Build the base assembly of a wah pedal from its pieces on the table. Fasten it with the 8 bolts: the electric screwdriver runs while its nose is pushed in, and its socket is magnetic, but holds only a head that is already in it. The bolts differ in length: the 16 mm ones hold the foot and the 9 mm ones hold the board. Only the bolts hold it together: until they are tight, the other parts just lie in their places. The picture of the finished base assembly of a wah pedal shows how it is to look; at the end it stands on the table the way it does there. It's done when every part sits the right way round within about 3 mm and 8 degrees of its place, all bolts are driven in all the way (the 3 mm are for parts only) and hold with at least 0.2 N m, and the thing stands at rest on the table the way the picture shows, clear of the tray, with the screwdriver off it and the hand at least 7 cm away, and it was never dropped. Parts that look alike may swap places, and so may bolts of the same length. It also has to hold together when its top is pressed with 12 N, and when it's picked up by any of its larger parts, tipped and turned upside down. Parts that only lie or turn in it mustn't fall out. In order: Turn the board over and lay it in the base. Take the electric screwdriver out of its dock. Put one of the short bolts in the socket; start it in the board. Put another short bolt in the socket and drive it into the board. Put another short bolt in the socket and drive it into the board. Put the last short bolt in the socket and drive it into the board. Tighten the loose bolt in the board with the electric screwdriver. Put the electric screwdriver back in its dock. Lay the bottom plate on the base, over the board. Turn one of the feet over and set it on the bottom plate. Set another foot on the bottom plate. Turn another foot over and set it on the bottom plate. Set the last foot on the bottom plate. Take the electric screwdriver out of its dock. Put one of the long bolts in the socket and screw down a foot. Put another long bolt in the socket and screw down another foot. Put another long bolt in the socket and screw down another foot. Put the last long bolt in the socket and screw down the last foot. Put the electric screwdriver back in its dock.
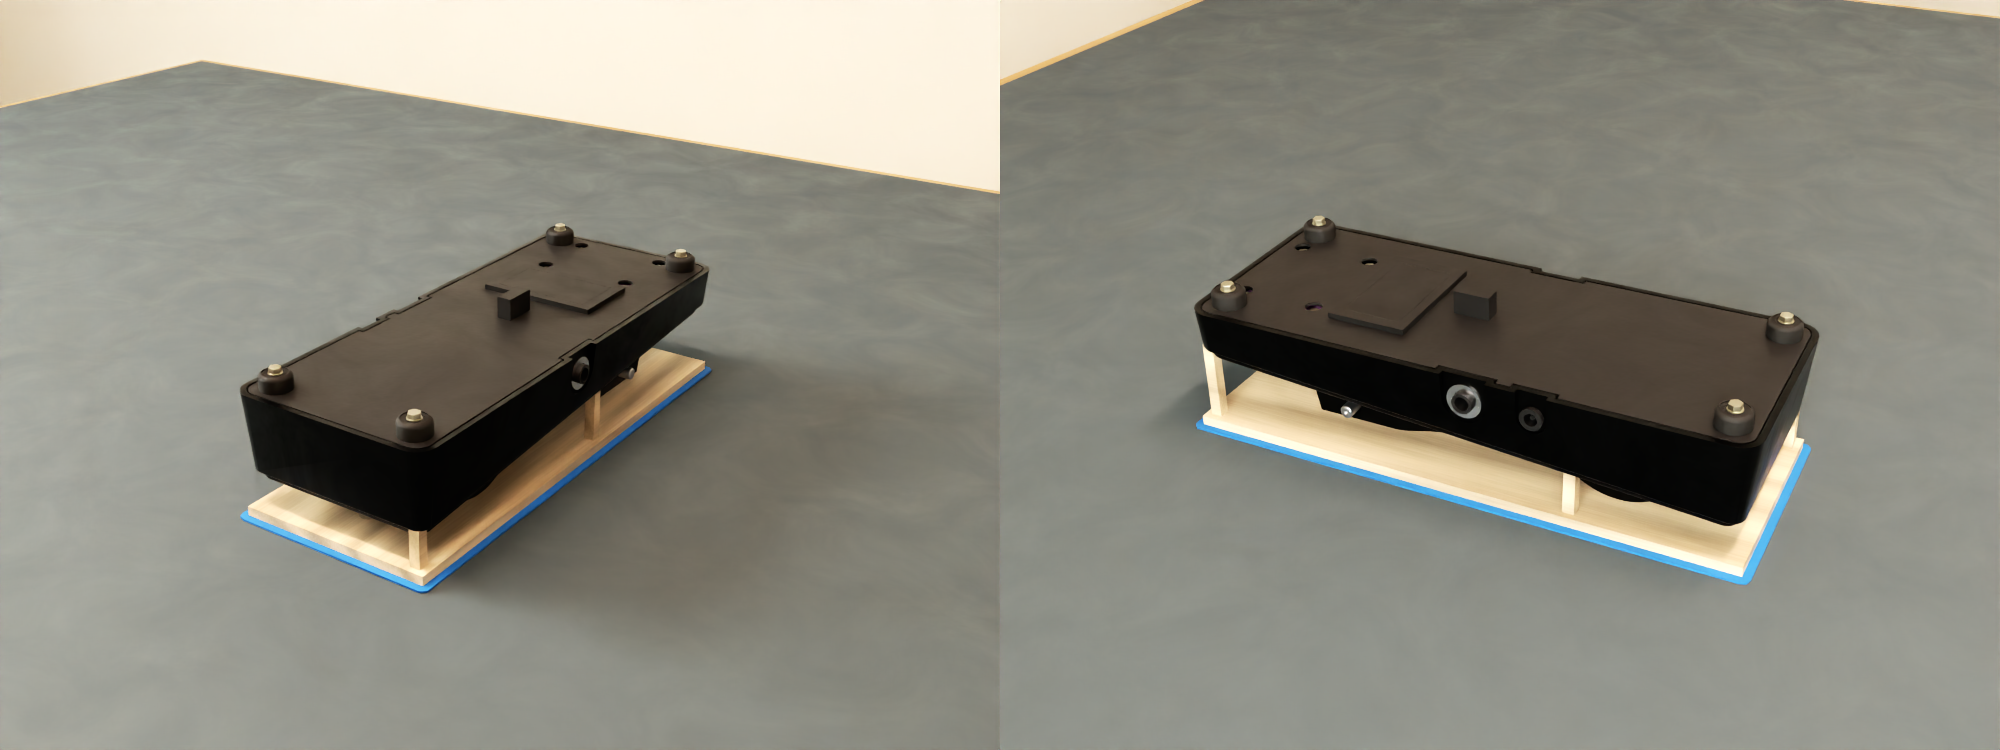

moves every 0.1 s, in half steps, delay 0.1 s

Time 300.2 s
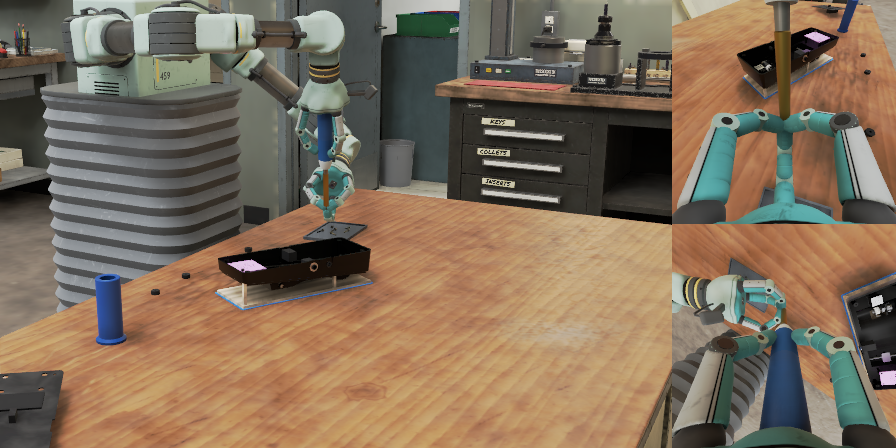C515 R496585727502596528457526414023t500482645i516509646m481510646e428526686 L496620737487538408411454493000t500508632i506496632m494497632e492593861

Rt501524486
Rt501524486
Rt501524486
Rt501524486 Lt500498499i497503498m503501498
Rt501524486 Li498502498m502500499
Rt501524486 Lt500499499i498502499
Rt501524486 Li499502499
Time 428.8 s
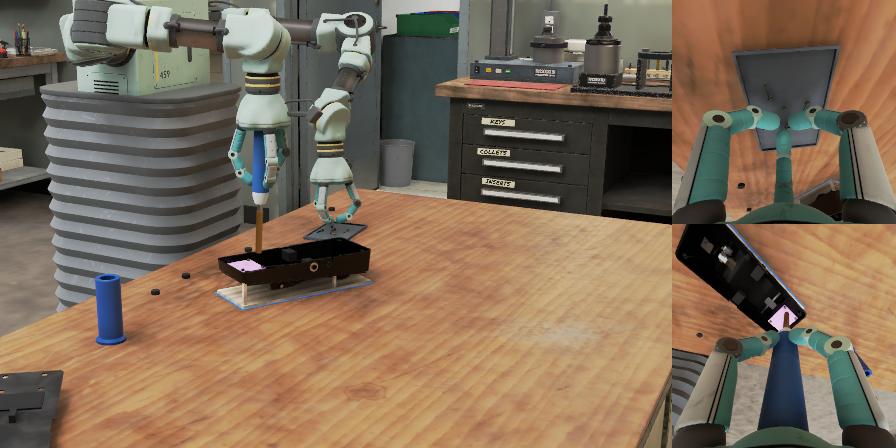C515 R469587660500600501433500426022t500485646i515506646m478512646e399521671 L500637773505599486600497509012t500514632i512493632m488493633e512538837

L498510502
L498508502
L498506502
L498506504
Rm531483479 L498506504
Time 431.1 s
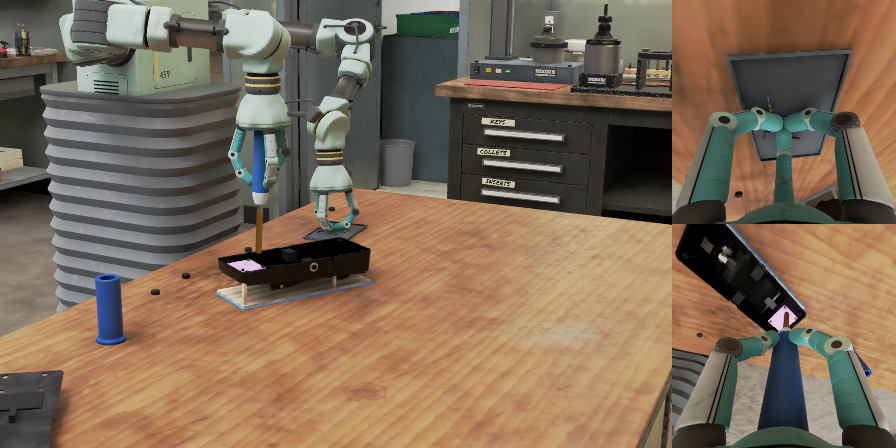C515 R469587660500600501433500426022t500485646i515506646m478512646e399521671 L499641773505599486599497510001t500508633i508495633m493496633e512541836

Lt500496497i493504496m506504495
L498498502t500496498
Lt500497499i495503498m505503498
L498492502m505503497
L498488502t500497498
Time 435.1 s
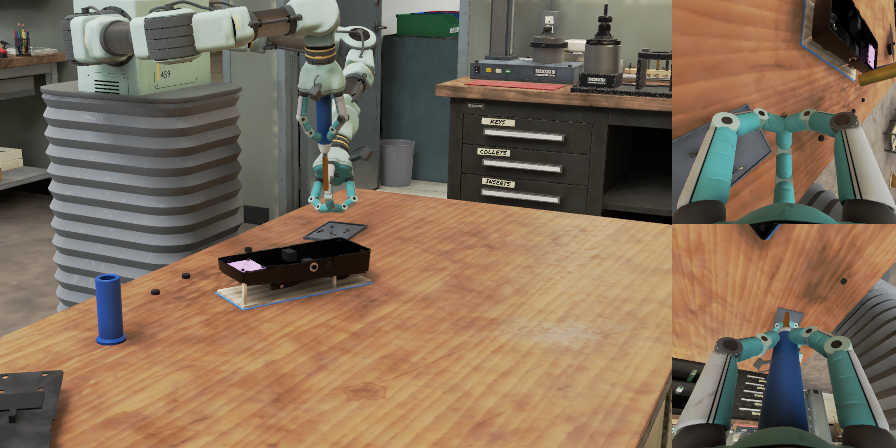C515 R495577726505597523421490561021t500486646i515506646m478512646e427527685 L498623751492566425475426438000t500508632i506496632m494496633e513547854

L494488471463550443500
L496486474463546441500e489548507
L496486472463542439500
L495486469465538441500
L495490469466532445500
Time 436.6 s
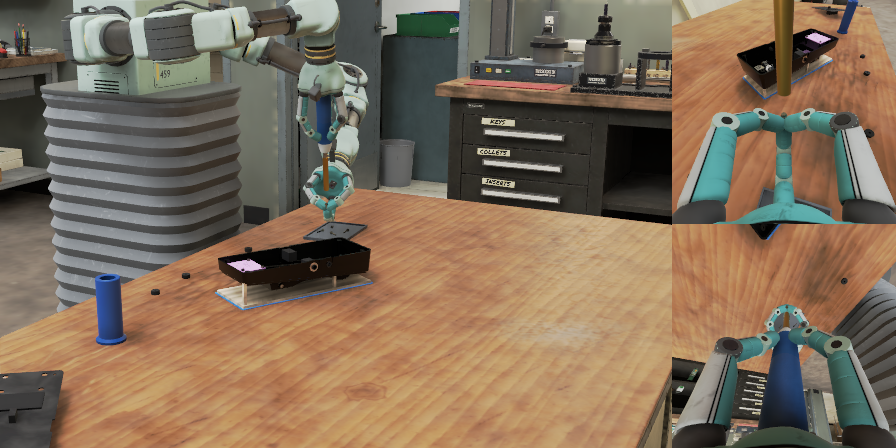C515 R495577726505597523421490561021t500486646i515506646m478512646e427527685 L496620737487537408412453493000t500508632i506496632m494496633e506569856

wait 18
Ri467486475
hold
hold
hold
hold
hold
R498498502
R498512500
R498530496
R498538498
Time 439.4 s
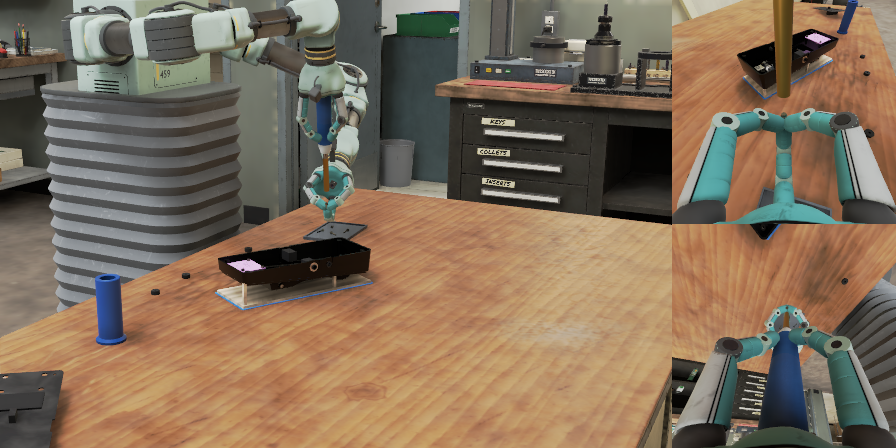C515 R495579726505597523421490561021t500486646i515506646m478512646e427528685 L496620737487537408412453493000t500508632i506496632m494496633e506569856

R498532500
R498516504
hold
hold
hold
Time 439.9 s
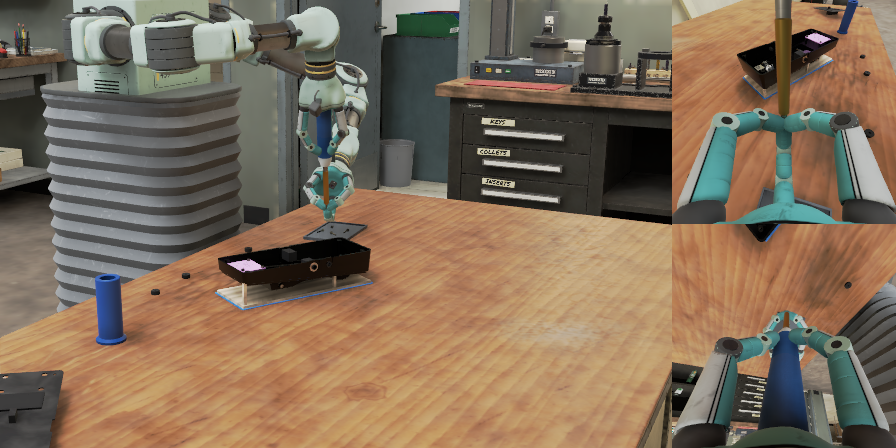C515 R495584726505597523421490561021t500486646i515506646m478512646e427531684 L496620737487537408412453493000t500508632i506496632m494496633e506569856

hold
hold
hold
Rm532483479
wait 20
R498500502
R498502502
R498504504
R498504504t499523486
hold
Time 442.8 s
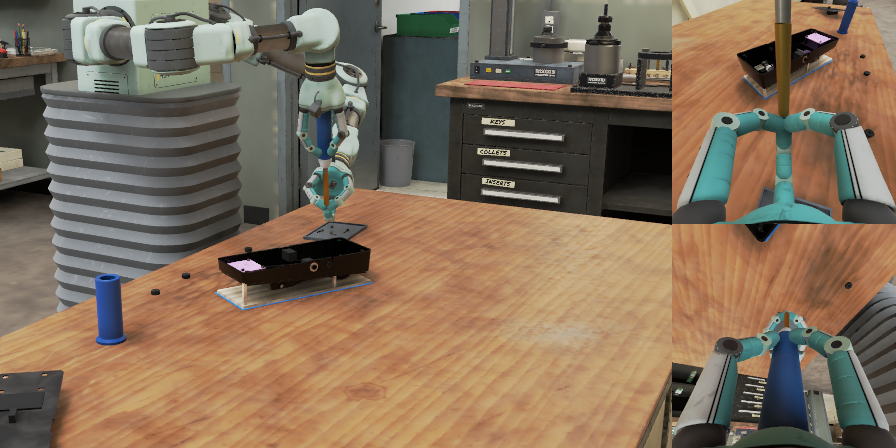C515 R495585726505597523421490561021t500486646i515506646m478512646e427532684 L496620737487537408412453493000t500508632i506496632m494496633e506569856

R498500502
R498496502
hold
R498496504
R496498504
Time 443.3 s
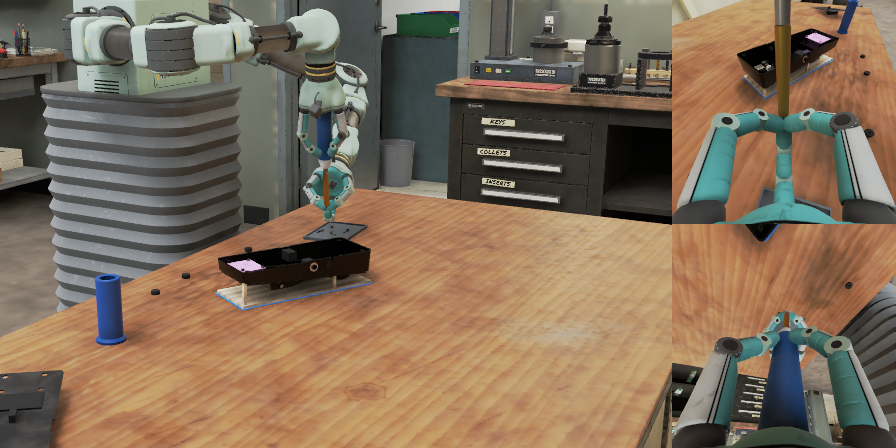C515 R495585726505597523421490561021t500486646i515506646m478512646e427532685 L496620737487537408412453493000t500508632i506496632m494496633e506569856

Rt499523486
R494498501t499523486
R494498499t499523486
R496498498t499523486
Rt499523486
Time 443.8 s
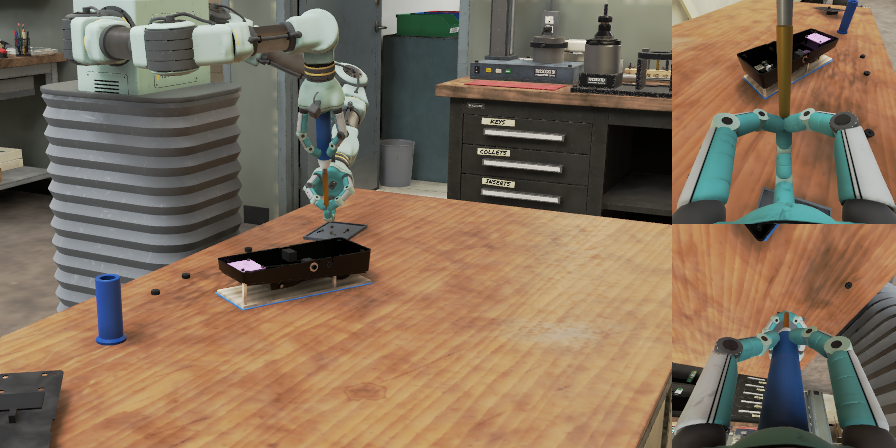C515 R495585726506597523421490561021t500486646i515506646m478512646e427532684 L496620737487537408412453493000t500508632i506496632m494496633e506569856

R500498498t499523486
R502498502t499523486
R504496504t499523486
R501496506t499523486
R498494506t499523486
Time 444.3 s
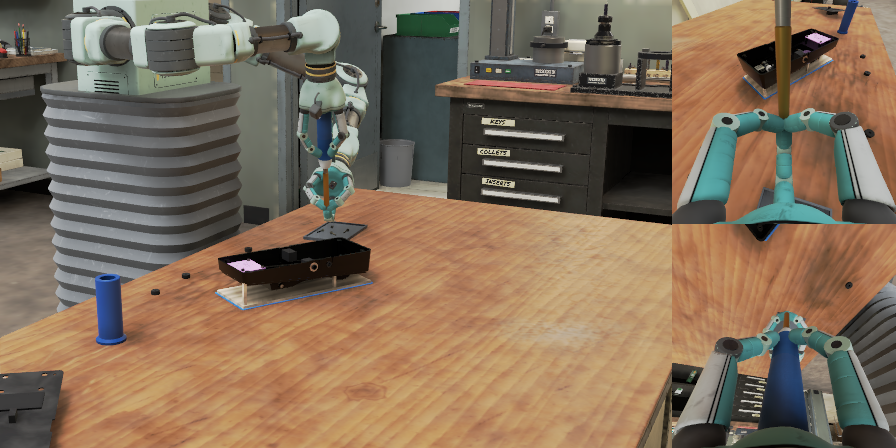C515 R495585726505597523421490561021t500486646i515506646m478512646e427532685 L496620737487537408412453493000t500508632i506496632m494497633e506569856

R494496505t499523486
R492496503t499523486 L498496502
R492498501t499523486
R494498498t499523486
R496498496t499523486
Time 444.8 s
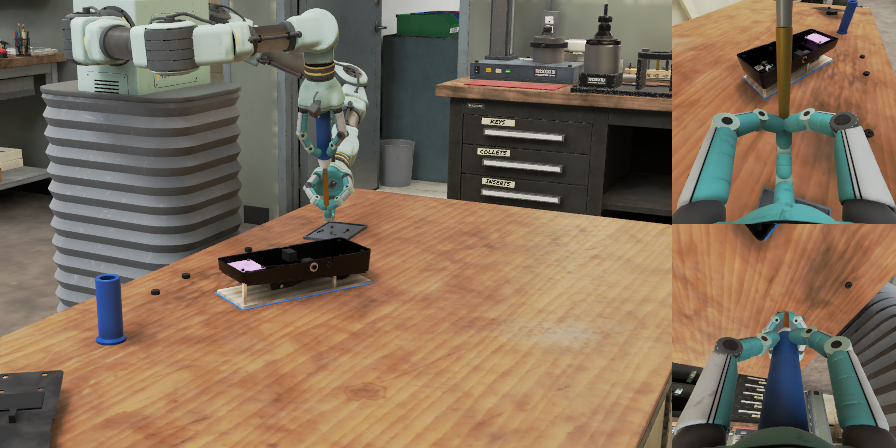C515 R495585726506597523421490561021t500485646i515506646m478511646e427532684 L496620737487537408412453493000t500508632i506496632m494497633e506569856

R498498496t499523486m532484478
R502498498t499523486
R504498500498494500500t499523486m533484478
R506496504496480496500t499523486
R505494508497466492500t499523486
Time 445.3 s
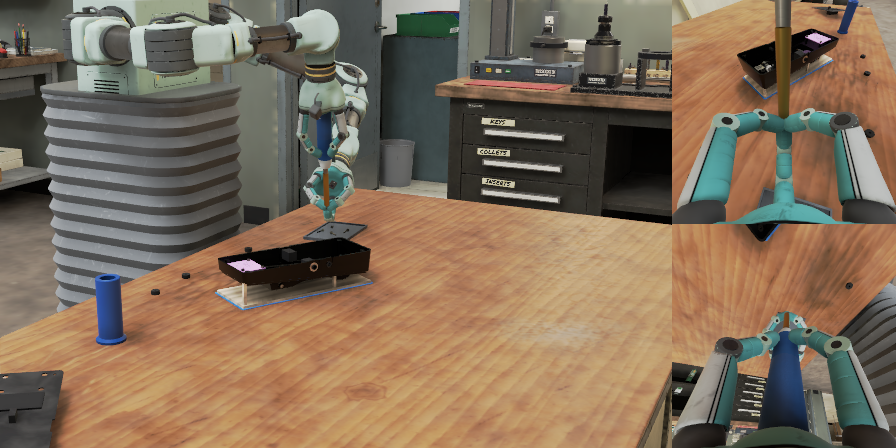C515 R495585726505597524419490558021t500486646i515506646m478512646e427532685 L496620737487537408412453493000t500508632i506496632m494497633e506569856

R503494510495458490500t499523486
R499494510495456490500t499523486
R495496508497456490500t499523486
R496496504497454490500t499523486
R498498502497454490500t499523486
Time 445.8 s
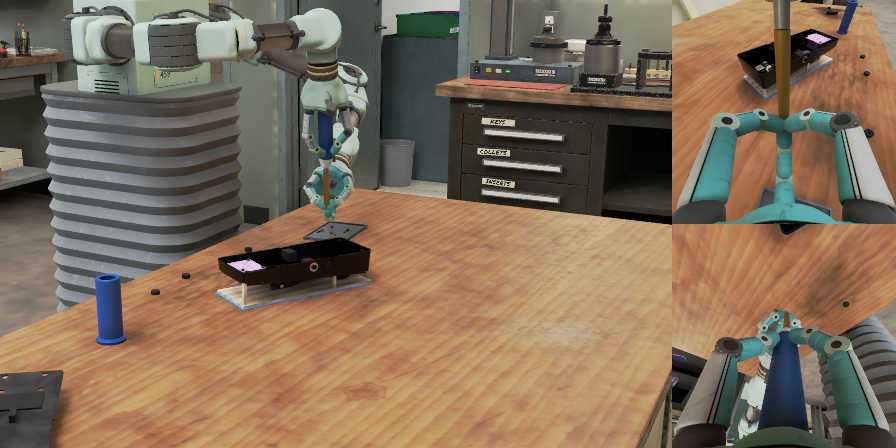C515 R496585727505597523404498529021t500486646i515506646m478512646e428530685 L496620737487537408412453493000t500508632i506496632m494497633e506569856

R502498502497454490500t499523486
R502498502497456490500t499523486
R502496504497456490500t499523486
R500496504497456490500t499523486
R499496506497454490500t499523486
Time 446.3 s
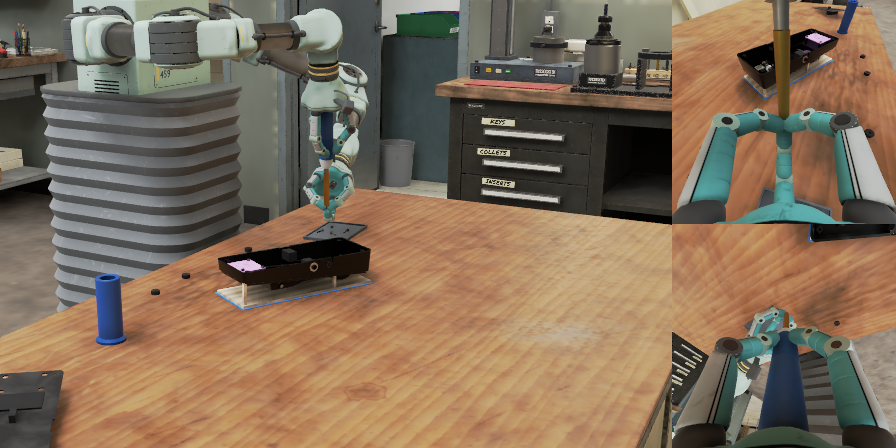C515 R497585727506597523400507495021t500486646i515506646m478512646e428529686 L496620737487537408412453493000t500508632i506496632m494497633e506569856

R499496506497454490500t499523486
R499496506495454490500t499523486
R499496506495456490500t499523486
R498496506497456490500t499523486
R498496506497456490500t499523486 Li496503497
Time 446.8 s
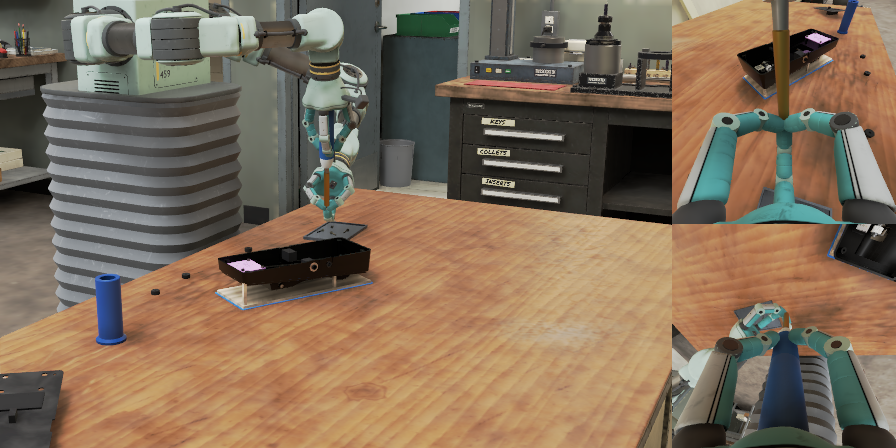C515 R497585728506597523408514462021t500486646i515506646m478512646e429528686 L496620737487537408412453493000t500508632i506496632m494497633e506569856

R498496506497454490500t499523486
R498496506495454488500t499523486
R498496506495456488500t499523486
R496496506497456490500t499523486
R496496506497456490500t499523486 Lt500497498
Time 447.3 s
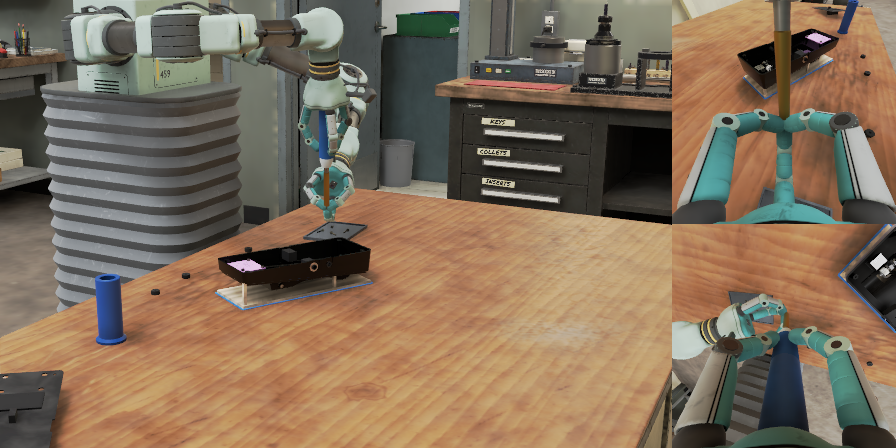C515 R497585729506597523428520434021t500486646i515506646m478512646e429527687 L496620737487537408412453493000t500508632i506496632m494497633e506569856

R496496506497454490500t499523486
R496496506495454488500t499523486
R496496506495456490500t499523486
R496496506497462490500t499523486
R498496504497476494500t499523486
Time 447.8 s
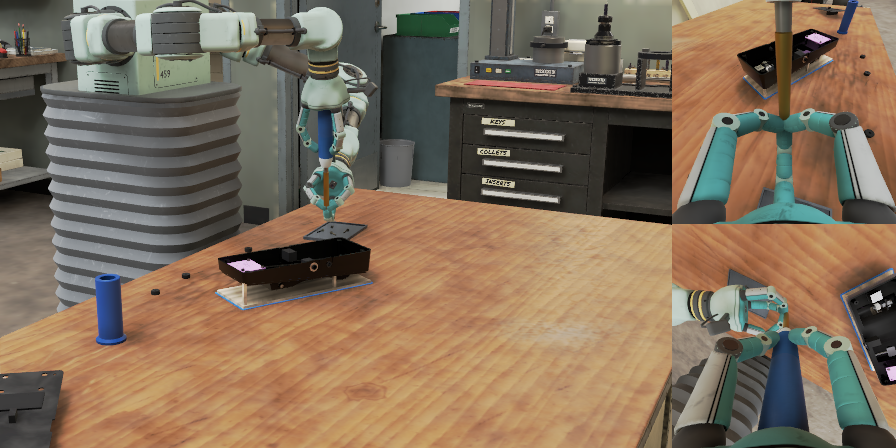C515 R497585730506597523455523414021t500486646i515506646m478512646e429526687 L496620737487537408412453493000t500508632i506496632m494497633e506569856

Rt499523486
Rt499523486
Rt499523486
Rt499523486
Rt499523486m533485478e503484506
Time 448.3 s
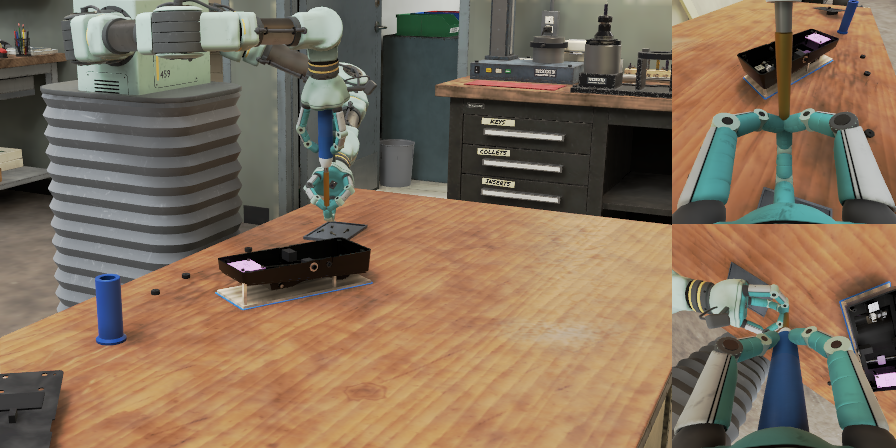C515 R497585731506597523459524412021t500486646i515506646m478512646e429526687 L496620737487537408412453493000t500508632i506496632m494497633e506569856

Rt499523486
Rt499523486
Rt499523486
Rt499523486
Rt499523486
Rt499523486
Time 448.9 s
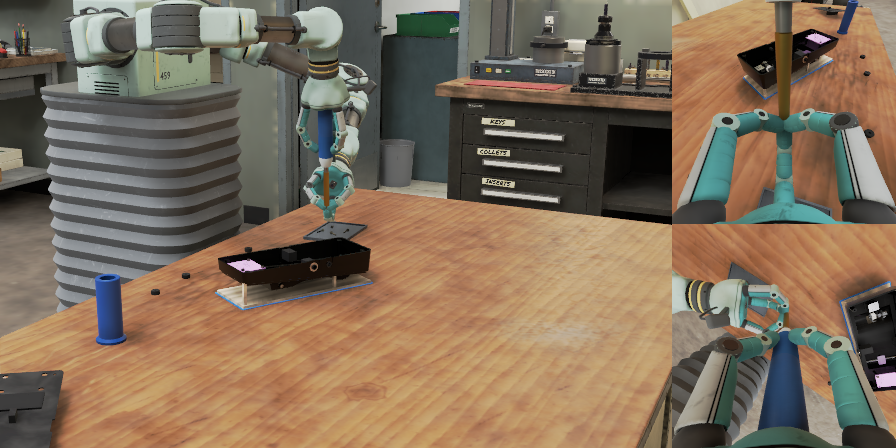C515 R497585731506597523459524412021t500486646i515506646m478512646e429523687 L496620737487537408412453493000t500508632i506496632m494497633e507569856

Rt499523486 Lm504502497
Rt499523486 Lt500498499i498502498m504502498
Rt499523486 Lt500499499m503501498
Rt499523486 Li499502499
Rt499523486 Li499501499m502501498
R496494500t499523486 Lt500499500m502501499
R496490500t499523486
R496484498t499523486
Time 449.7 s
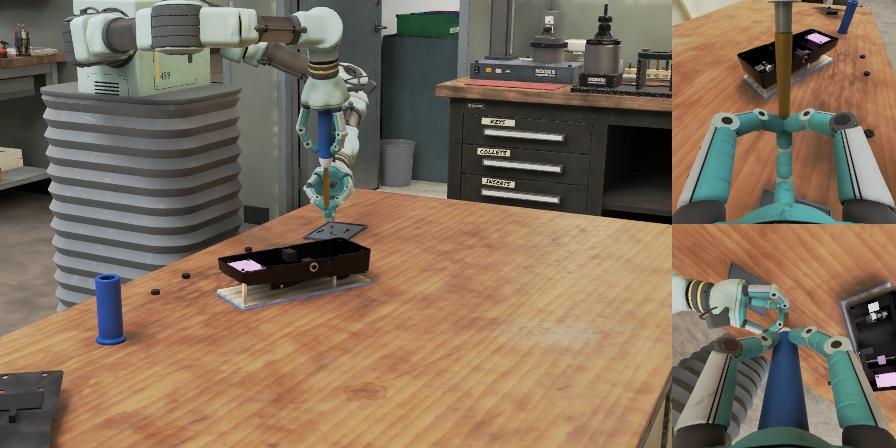C515 R497584731506597523459524412021t500486646i515506646m478512646e429523687 L496620737487537408412453493000t500508633i506496633m493497633e507569856

R498480496500504500500t499523486
R499478494500516504500t499523486
R499478492501532508500t499523486
R499480494501542510500t499522487m533484478
R499482494501540510500t499522487
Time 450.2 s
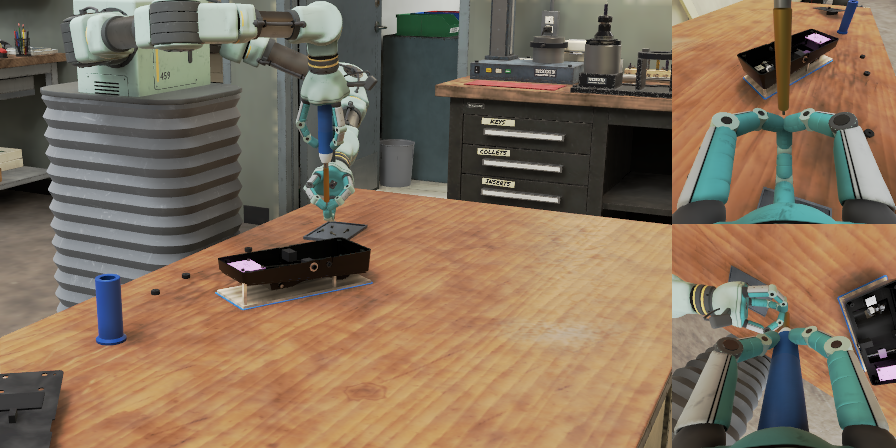C515 R497581729506597523449523417021t500486646i515506646m478512646e429521687 L496620737487537408412453493000t500508633i507496633m493497633e507569856

R496500504498488496500t499522487
R496504506499472494500t499522487
Rt499522487
Rt499522487i467487475
Rt499522487
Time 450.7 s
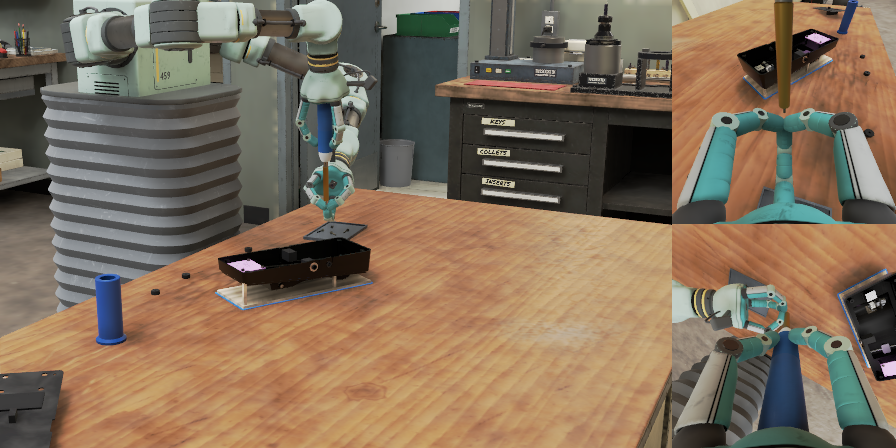C515 R497581729506597523451523416021t500486646i515506646m478512646e429521687 L496620737487537408412453493000t500508633i507496633m493497633e507569856

R498496502t499522487
Rt499522487
R498490500t499522487
R498484498t499522487
R498482498t499522487m533483478
Rt499522487m533483477
Rt499522487
